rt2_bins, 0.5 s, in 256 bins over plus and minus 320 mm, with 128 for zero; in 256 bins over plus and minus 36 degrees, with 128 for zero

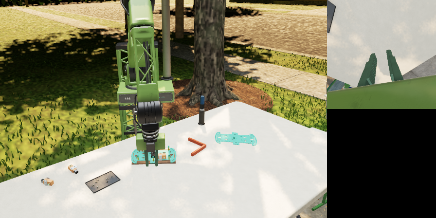R 825 78 978, 0 0 -100, 2 100 0, 27. Base. Camera 1743 98 1641, -91 3 -41, 5 100 -2

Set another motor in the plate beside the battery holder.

0 128 128 128 128 128 128 189 105 165 88
